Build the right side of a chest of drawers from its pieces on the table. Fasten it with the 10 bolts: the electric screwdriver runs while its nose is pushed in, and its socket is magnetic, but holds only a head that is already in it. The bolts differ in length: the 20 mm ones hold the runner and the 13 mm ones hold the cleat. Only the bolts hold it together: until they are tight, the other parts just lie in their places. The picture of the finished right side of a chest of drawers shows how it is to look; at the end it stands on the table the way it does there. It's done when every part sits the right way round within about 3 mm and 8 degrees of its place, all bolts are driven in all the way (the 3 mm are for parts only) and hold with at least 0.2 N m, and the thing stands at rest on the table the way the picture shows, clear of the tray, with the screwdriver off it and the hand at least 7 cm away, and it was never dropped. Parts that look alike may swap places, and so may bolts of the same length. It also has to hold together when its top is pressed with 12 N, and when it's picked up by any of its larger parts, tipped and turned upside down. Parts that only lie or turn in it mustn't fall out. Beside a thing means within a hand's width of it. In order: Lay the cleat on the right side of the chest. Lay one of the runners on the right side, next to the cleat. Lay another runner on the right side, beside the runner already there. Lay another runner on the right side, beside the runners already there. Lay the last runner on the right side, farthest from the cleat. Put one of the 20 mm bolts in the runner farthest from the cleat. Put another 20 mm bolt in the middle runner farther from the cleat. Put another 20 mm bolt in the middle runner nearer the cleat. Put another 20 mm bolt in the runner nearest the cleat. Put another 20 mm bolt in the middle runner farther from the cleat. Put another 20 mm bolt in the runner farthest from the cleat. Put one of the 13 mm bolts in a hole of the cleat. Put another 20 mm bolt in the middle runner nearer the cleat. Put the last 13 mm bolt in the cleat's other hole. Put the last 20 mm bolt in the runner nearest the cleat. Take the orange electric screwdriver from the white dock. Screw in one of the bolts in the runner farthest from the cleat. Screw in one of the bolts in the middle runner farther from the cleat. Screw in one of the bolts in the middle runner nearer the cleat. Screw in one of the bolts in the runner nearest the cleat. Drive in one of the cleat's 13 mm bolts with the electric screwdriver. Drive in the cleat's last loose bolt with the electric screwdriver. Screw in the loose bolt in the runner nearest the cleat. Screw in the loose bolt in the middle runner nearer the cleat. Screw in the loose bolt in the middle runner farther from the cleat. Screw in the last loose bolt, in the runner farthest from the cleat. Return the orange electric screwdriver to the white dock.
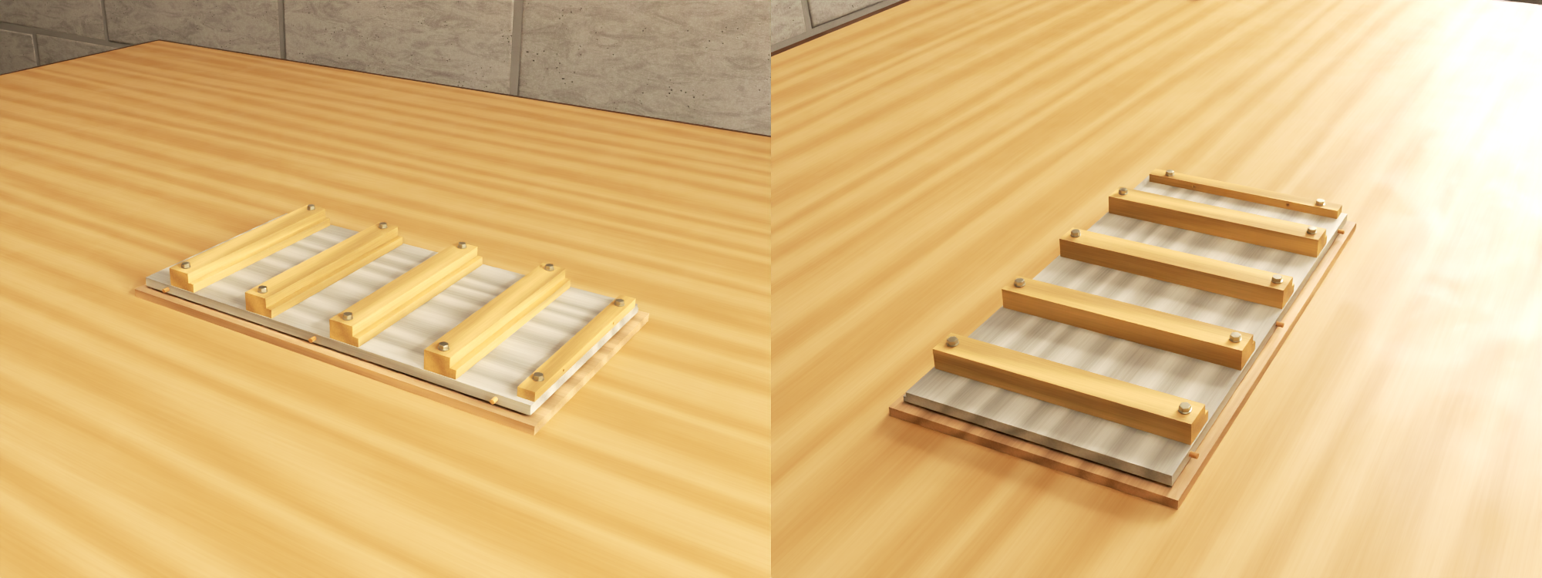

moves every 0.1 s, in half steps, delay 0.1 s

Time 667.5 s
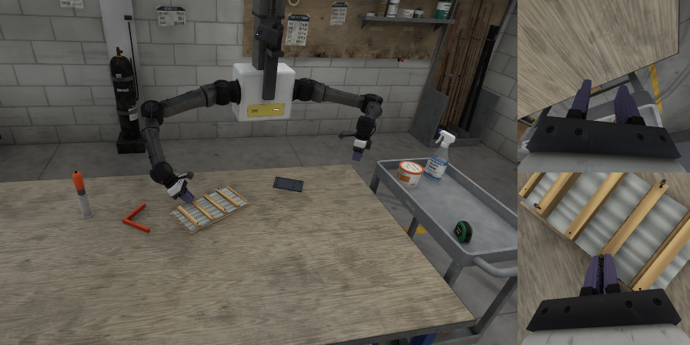C532 R439736551567574497499497400006e384666621 L637705613500600500545500589039e666661689

R501504498499500483500
R501502498499500483500
R500504500500500488500
hold
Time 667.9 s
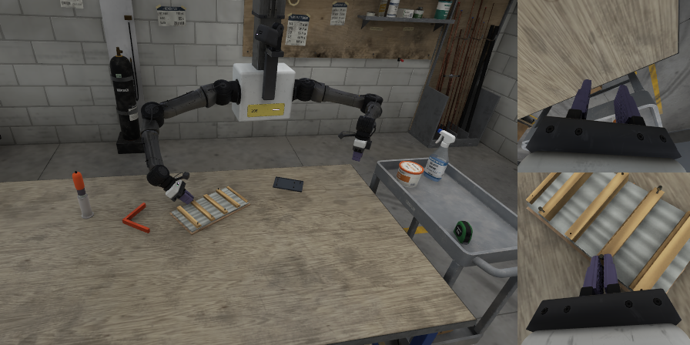C532 R439737551575566497499496400006e385668621 L637705613500600500545500589039e666661689

R500502500501500498508
hold
R502502501500500500515
R502502501500500500505
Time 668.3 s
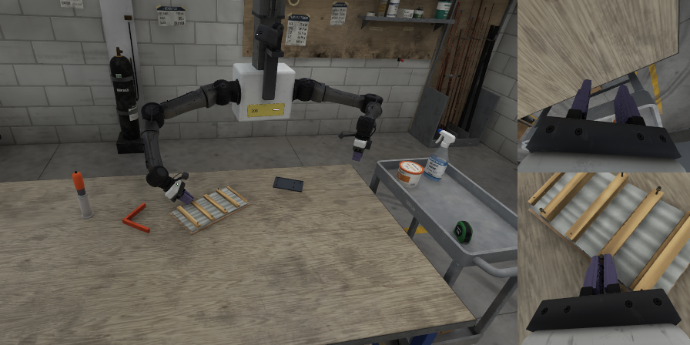C532 R439737551575566497499497400011e385668621 L637705613500600500545500589039e666661689

hold
hold
hold
hold
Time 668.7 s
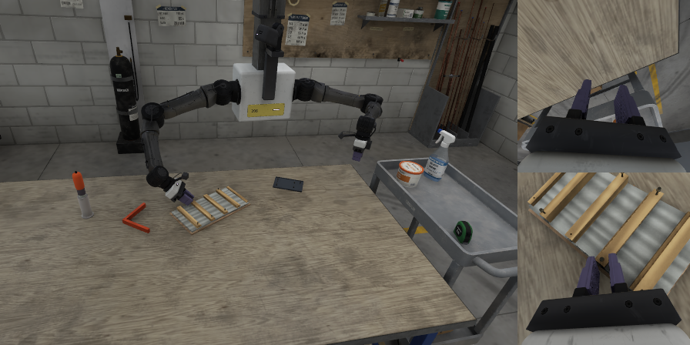C532 R439737550576565497499497400011e385668621 L637705613500600500545500589039e666661689

hold
hold
R500500500500500500503
hold
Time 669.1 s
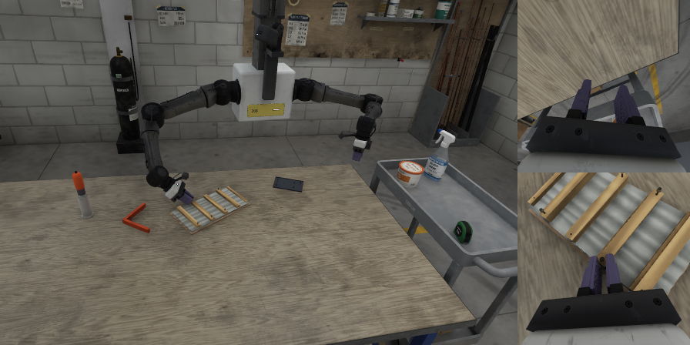C532 R439737551576565497499497400011e385668621 L637705613500600500545500589039e666661689

R500494500
R500482500
R505470503499498502500
R516460508495496504500
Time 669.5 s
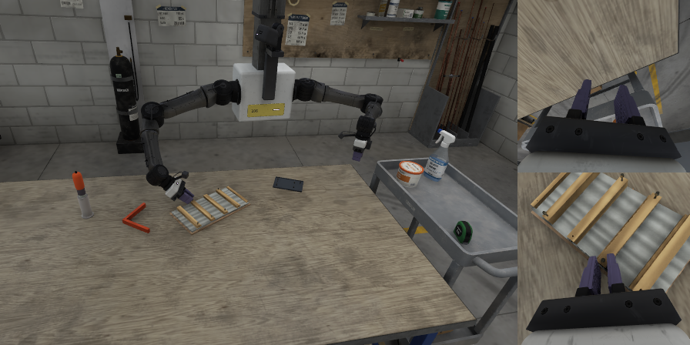C532 R439733551575566497499496400014e384667622 L637705613500600500545500589039e666661689

R535454516492492509500
R552452522489486514500
R570458528484482518495
R581468533480480521500
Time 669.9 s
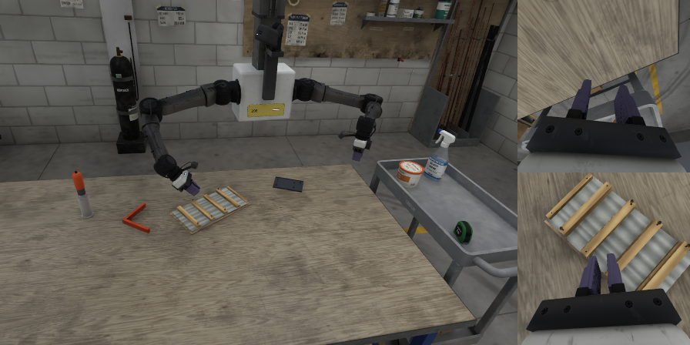C532 R450724555569573498509488401014e382662624 L637705613500600500545500589039e666661689

R586480536479478523500
R591492539479476523505e518492471
R593498540478476524500
R593500540478476524500
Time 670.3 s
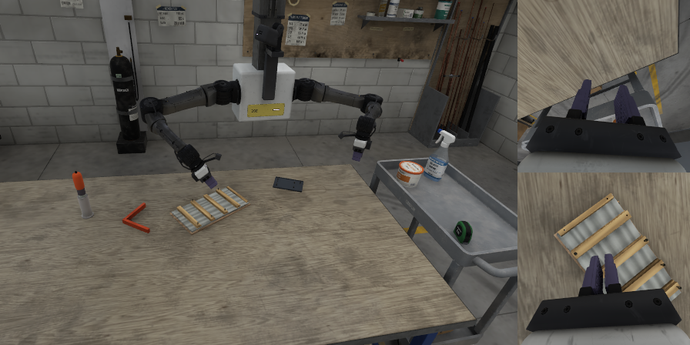C532 R469721563556583496528476407009e385661619 L637705613500600500545500589039e666661689

R593502540480476525500
R593502540480476525500
R592502537478476524500
R592502537478476524500
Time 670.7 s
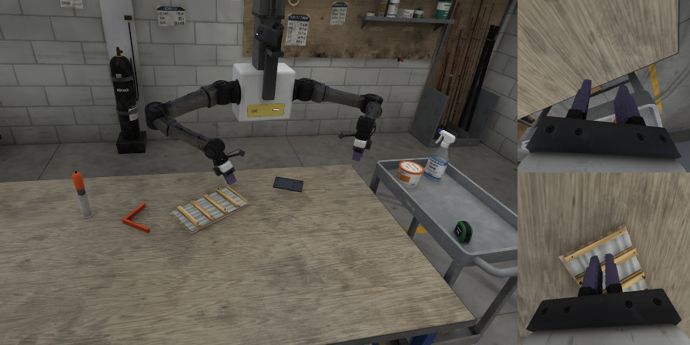C532 R489722572541591491549470418009e396663607 L637705613500600500545500589039e666661689

R591502539477476526500e583506429
R591502539477476526500
R593500540478476524500
R594500538480476525500
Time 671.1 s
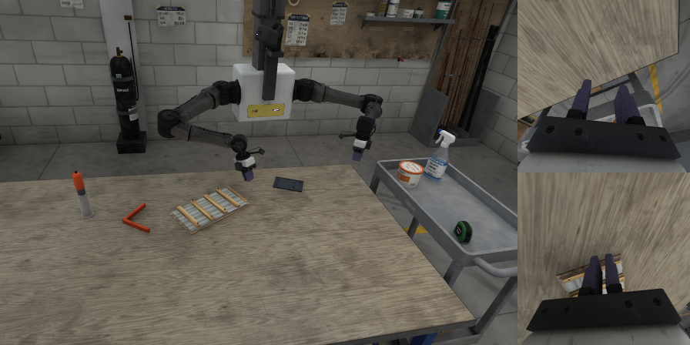C532 R508722580526595482568469434009e416665592 L637705613500600500545500589039e666662689

R594500538480476525500e631498441
R594498538478476524500
R594498538478476524500
R594500538477474526500e649490473
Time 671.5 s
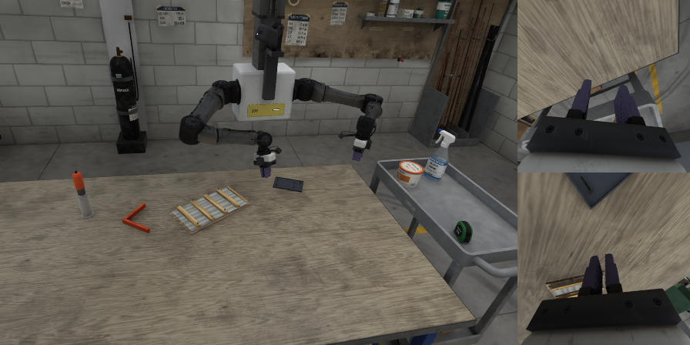C532 R528722588512595470584474452009e444665581 L637705613500600500545500589039e666661689

R595500536477474526500
R593500535478476524500
R591506539480478525500e644492510
R589512538480476525500
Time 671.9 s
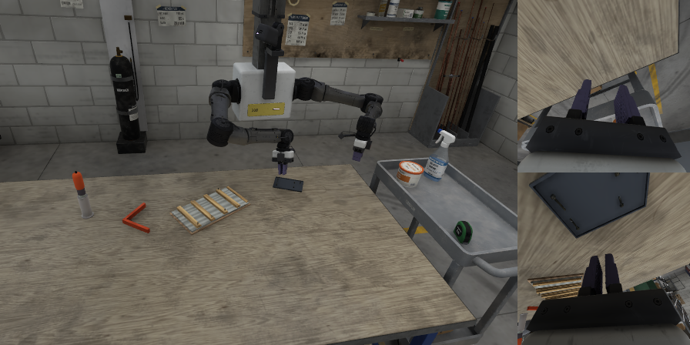C532 R548722596501590456595485471009e476663580 L637705613500600500545500589039e666661689

R586520536479478523500
R579528531481480519500e614506539
R563536527485484517500
R544536517491488511500
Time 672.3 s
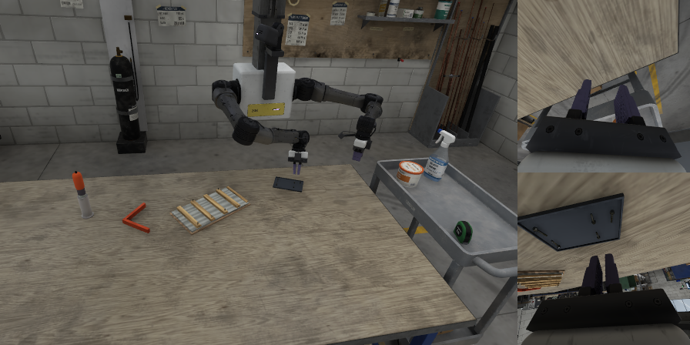C532 R565728602495583444599497487009e501664588 L637704613500600500545500589039e666661689

R524532510494492506500
R509524505
R502514501
hold
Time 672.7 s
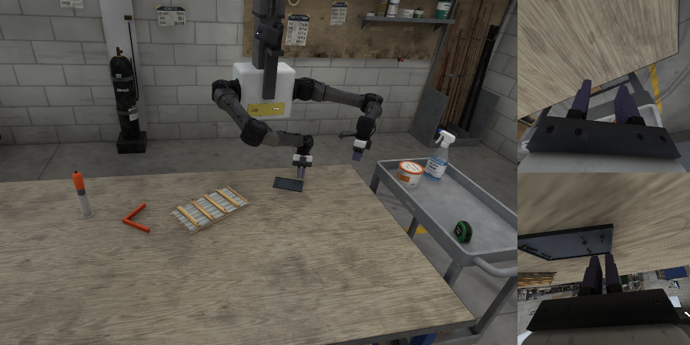C532 R568733604495581442600500490009e505667591 L637705613500600500545500589039e666661689

hold
R500500500
hold
hold
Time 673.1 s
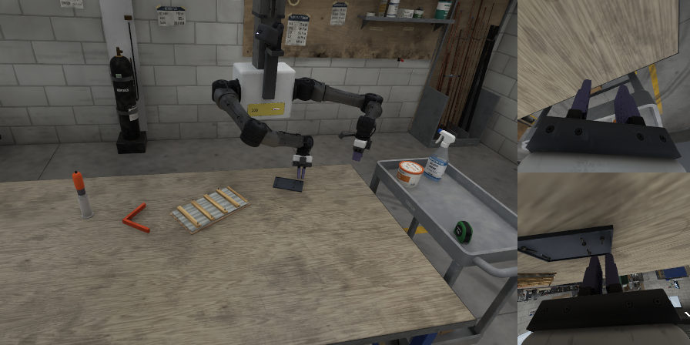C532 R568733604495581442600499490009e505667591 L637705613500600500545500589039e666661689

hold
hold
hold
hold
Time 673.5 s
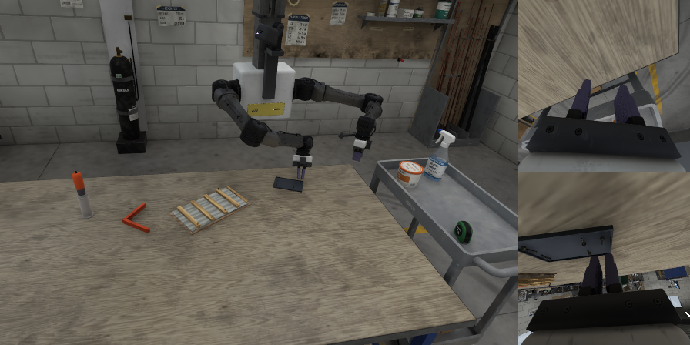C532 R568733604495581442600499490009e505667591 L637705613500600500545500589039e666661689

hold
hold
hold
hold
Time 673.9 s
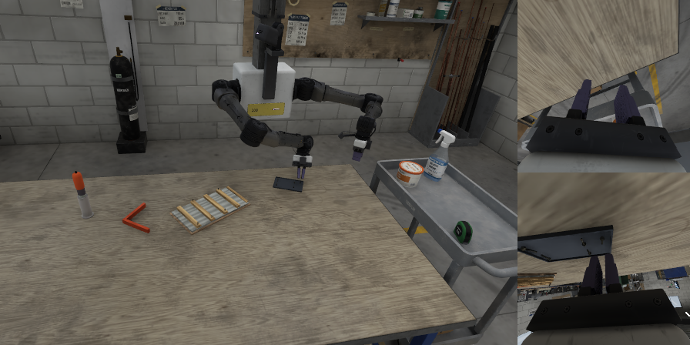C532 R568733604495581442600499490009e505667591 L637705613500600500545500589039e666661689

hold
hold
hold
hold
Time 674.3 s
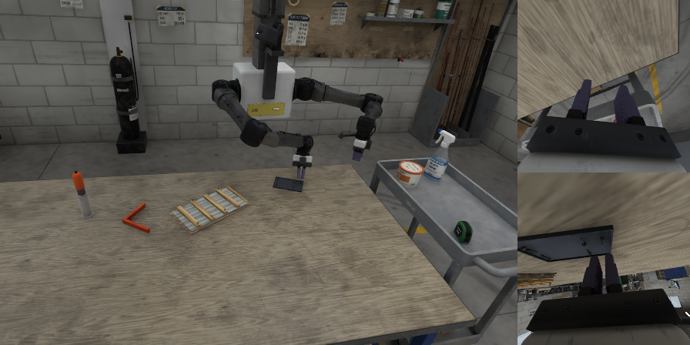C532 R568733604495581442600499490009e505667591 L637705613500600500545500589039e666661689

hold
hold
hold
hold
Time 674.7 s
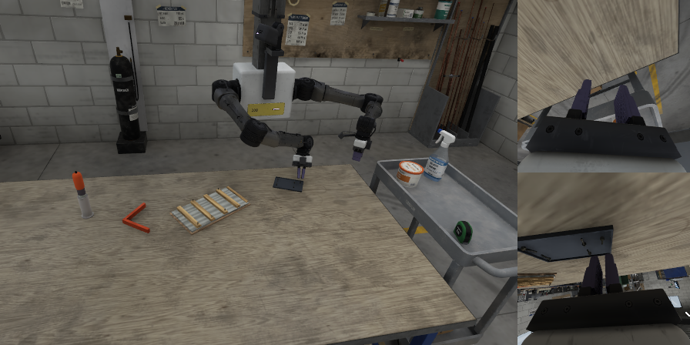C532 R568733604495581442600499490009e505667591 L637705613500600500545500589039e666661689

hold
hold
hold
hold
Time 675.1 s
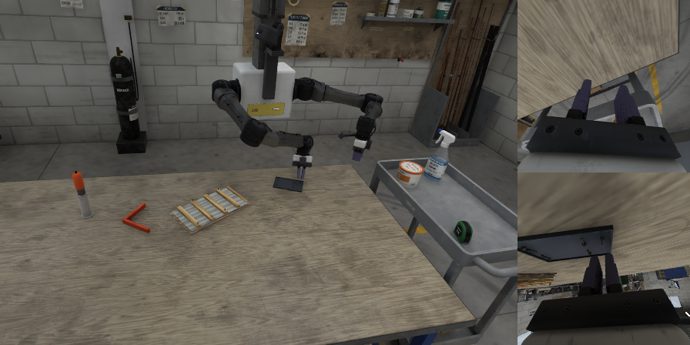C532 R568733604495581442600499490009e505667591 L637705613500600500545500589039e666661689

hold
hold
hold
hold
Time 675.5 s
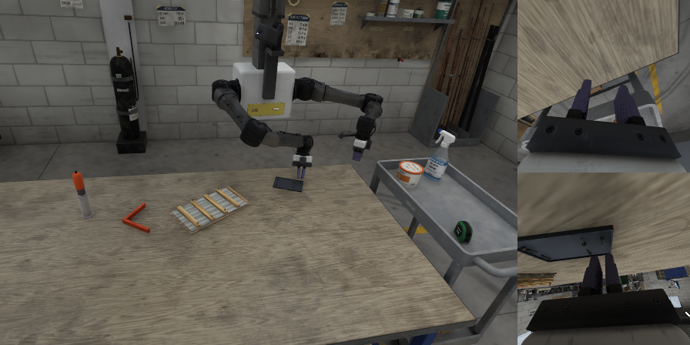C532 R568733604495581442600499490009e505667591 L637705613500600500545500589039e666661689

hold
hold
hold
hold
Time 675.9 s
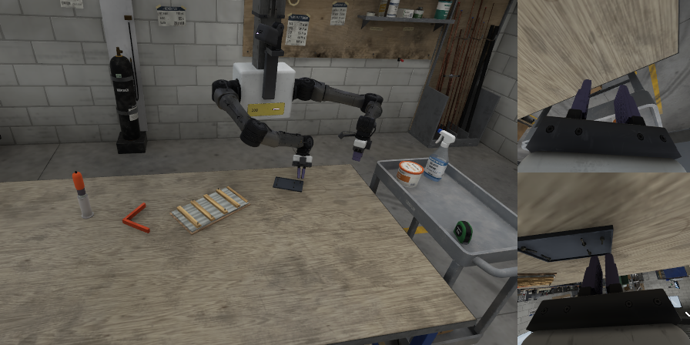C532 R568733604495581442600499490009e505667591 L637705613500600500545500589039e666661689

hold
hold
hold
hold
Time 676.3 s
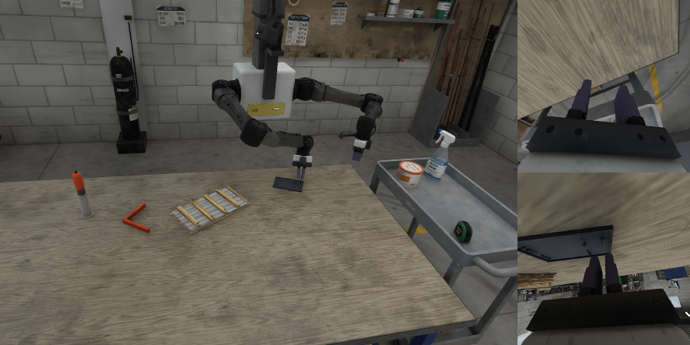C532 R568733604495581442600499490009e505667591 L637705613500600500545500589039e666661689

hold
hold
hold
hold
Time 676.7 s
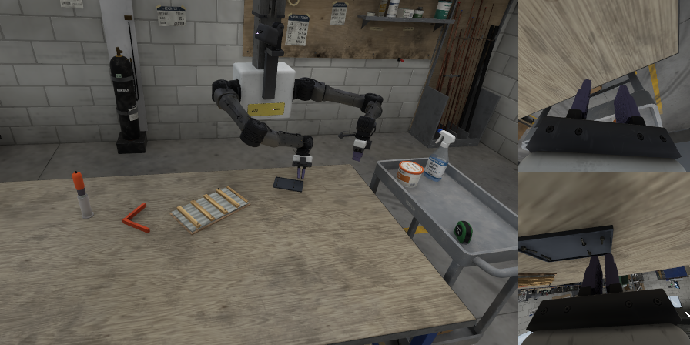C532 R568733604495581442600499490009e505667591 L637705613500600500545500589039e666661689

hold
hold
hold
hold
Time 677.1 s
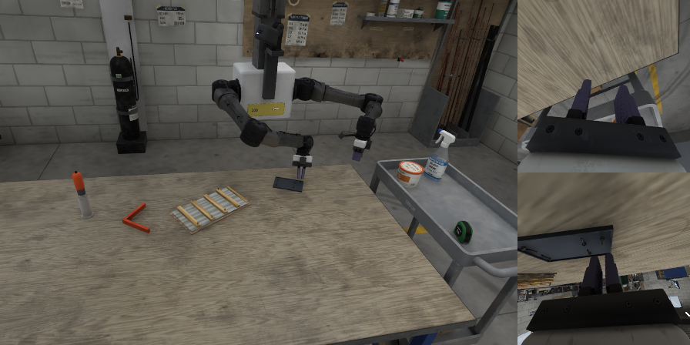C532 R568733604495581442600499490009e505667591 L637705613500600500545500589039e666661689

hold
hold
hold
hold
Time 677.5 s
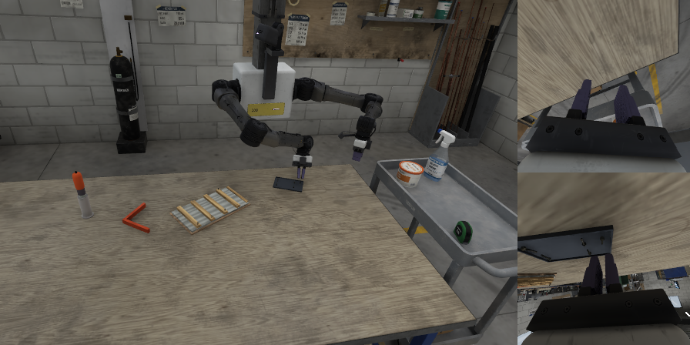C532 R568733604495581442600499490009e505667591 L637705613500600500545500589039e666661689

hold
hold
hold
hold
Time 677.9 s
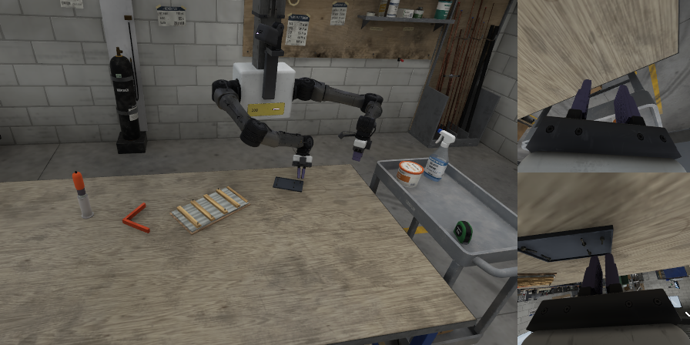C532 R568733604495581442600499490009e505667591 L637705613500600500545500589039e666661689

hold
hold
hold
hold
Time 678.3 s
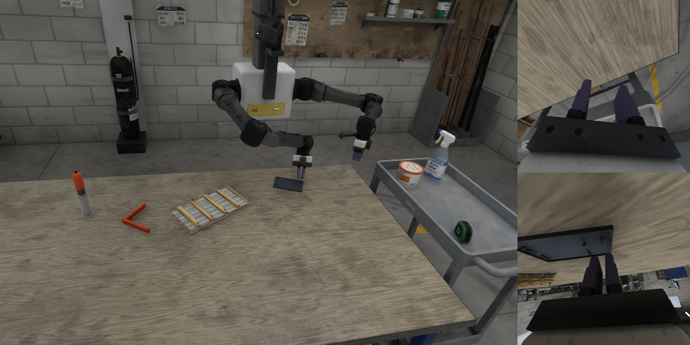C532 R568733604495581442600499490009e505667591 L637705613500600500545500589039e666661689

hold
hold
hold
hold
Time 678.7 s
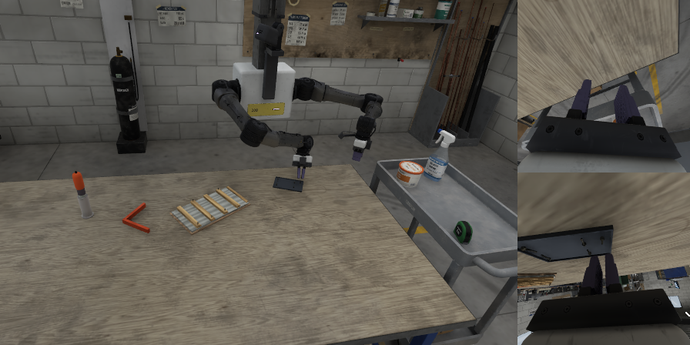C532 R568733604495581442600499490009e505667591 L637705613500600500545500589039e666661689

hold
hold
hold
hold
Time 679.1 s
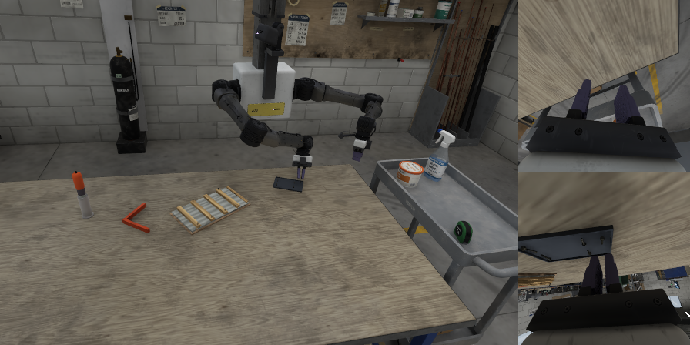C532 R568733604495581442600499490009e505667591 L637705613500600500545500589039e666661689

hold
hold
hold
hold
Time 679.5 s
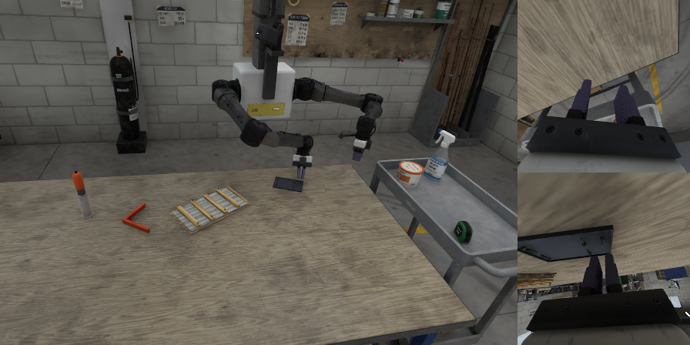C532 R568733604495581442600499490009e505667591 L637705613500600500545500589039e666661689

hold
hold
hold
hold
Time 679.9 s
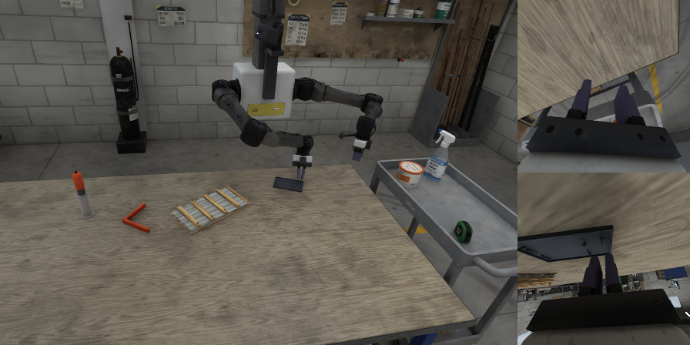C532 R568733604495581442600499490009e505667591 L637705613500600500545500589039e666661689

hold
hold
hold
hold
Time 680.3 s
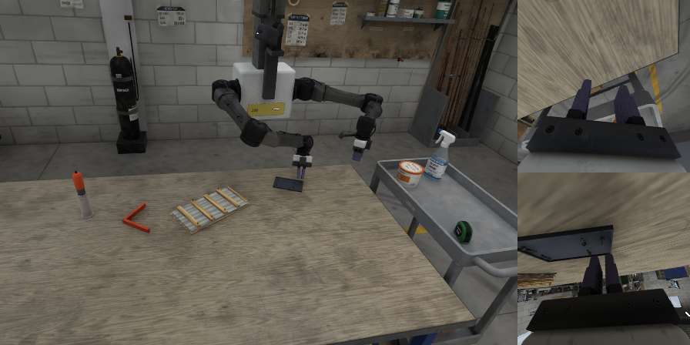C532 R568733604495581442600499490009e505667591 L637705613500600500545500589039e666661689

hold
hold
hold
hold
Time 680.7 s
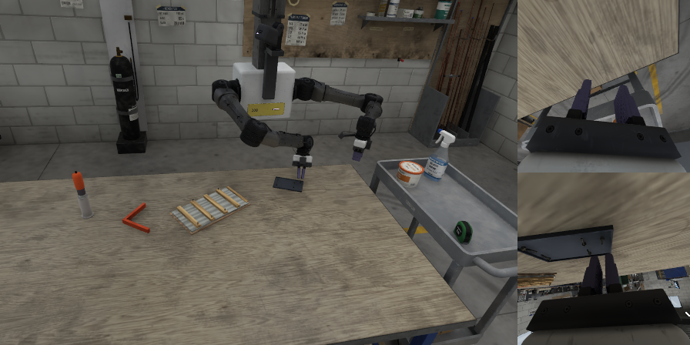C532 R568733604495581442600499490009e505667591 L637705613500600500545500589039e666661689

hold
hold
hold
R500504500
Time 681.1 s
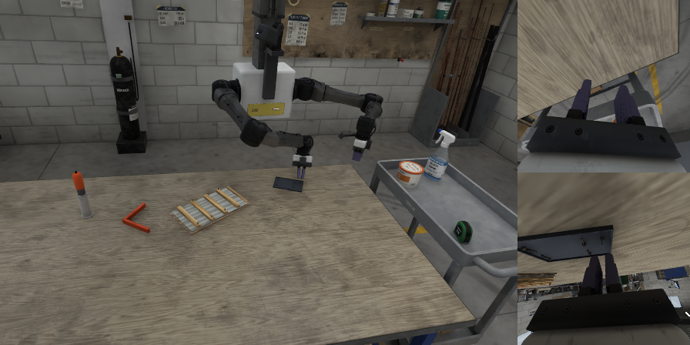C532 R568733604495581442600499490009e505667591 L637705613500600500545500589039e666661689

R503510499
R503518499
R504522500
R504520500
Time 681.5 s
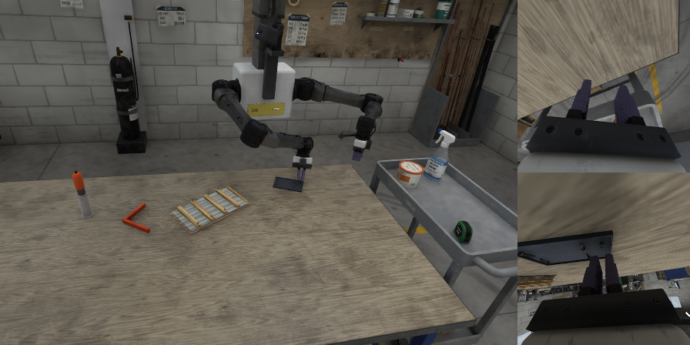C532 R569737604495581442600499490009e505669591 L637705613500600500545500589039e666661689

R503514499
R498510499e504500500
R497508501
R497504501
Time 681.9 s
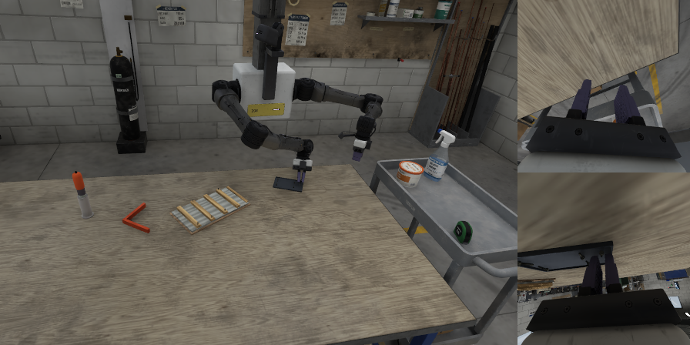C532 R569739604495581442600499490009e506670592 L637705613500600500545500589039e666662689

R497500501
R497500501
R497500501
hold
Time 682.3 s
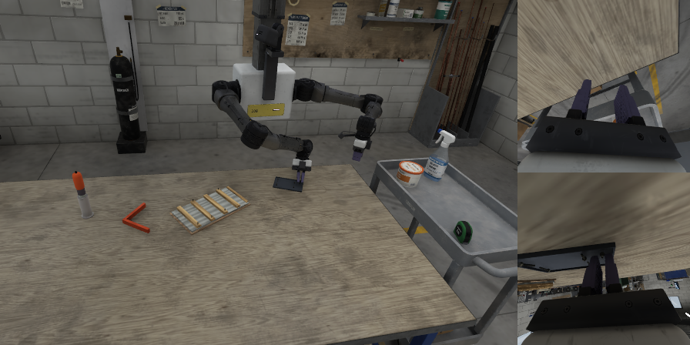C532 R568739604495581442600499490009e506670591 L637705613500600500545500589039e666662689

R500502500
R500504500
R500506500
R500506500
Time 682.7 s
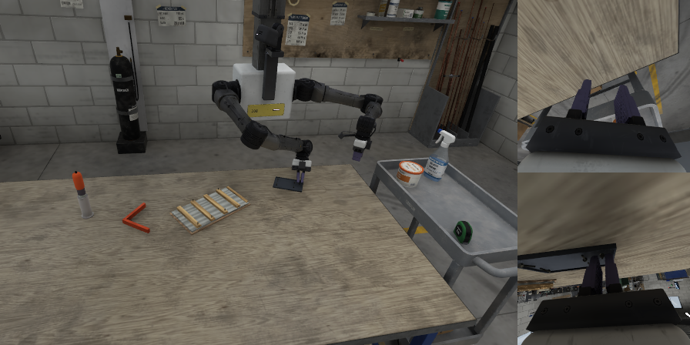C532 R568740604495581442600499490009e506671592 L637705613500600500545500589039e666662689

hold
R500502500500500500497
hold
hold
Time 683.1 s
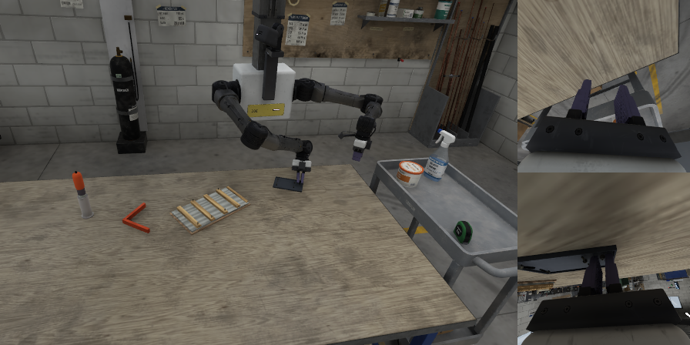C532 R568740604495581442600499490008e506671592 L637705613500600500545500589039e666662689

hold
hold
hold
R500502500500500500497
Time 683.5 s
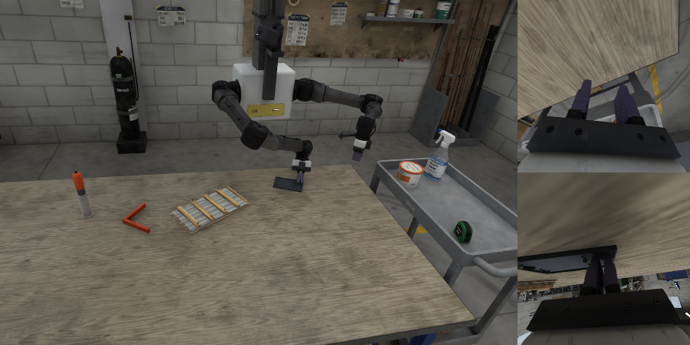C532 R568740604495581442600499490006e506671592 L637705613500600500545500589039e666662689

hold
hold
R500502500500500500504
hold
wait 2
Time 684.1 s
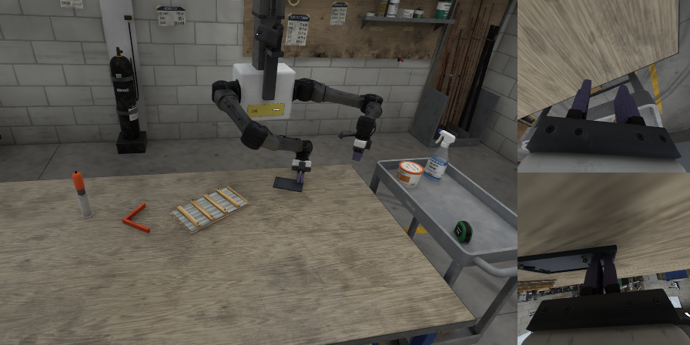C532 R568740604495581442600500490006e506671592 L637705613500600500545500589039e666662689

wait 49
R500498500502500501490
R498490499
R491480495503502499500
R478474489504506498500
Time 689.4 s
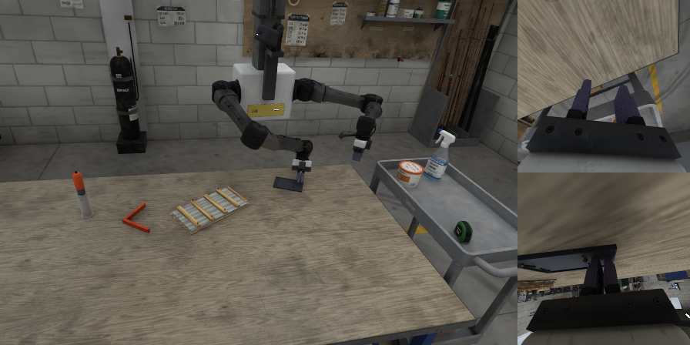C532 R568739604494582443600500490006e505670591 L637705613500600500545500589039e666662689

R456476483508514498500
R435482477514522497500e434488470
R419488472518528497500
R409494468519532495500
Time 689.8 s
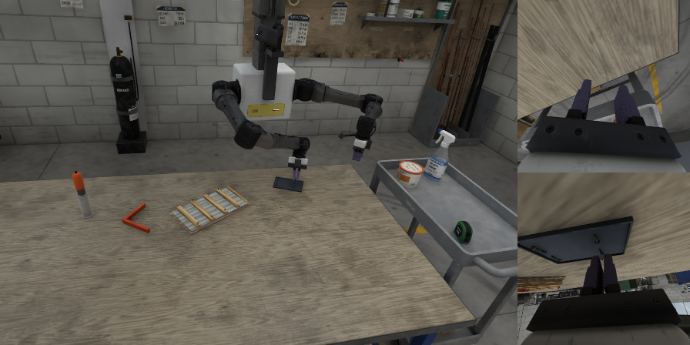C532 R557734600490586450598499478006e492668585 L637704613500600500545500589039e666661689

R403498467520534494500e390504473
R404500465520534491500
R405502464521534489500
R406502466519536488500e379502495
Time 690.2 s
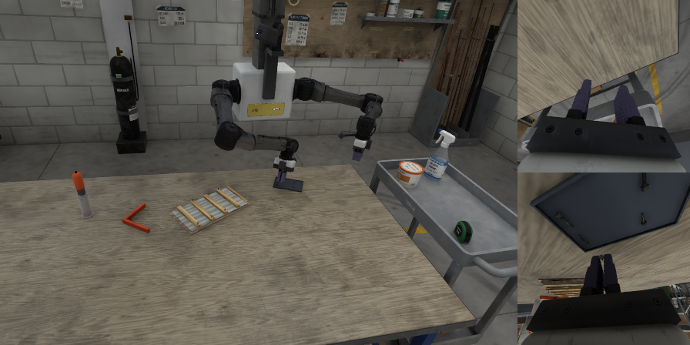C532 R537734593485593466589498455006e467669580 L637705613500600500545500589039e666661689

R404498465517536487500
R405498464515536486500
R405500464514538485500e378496520
R409498466513538482500
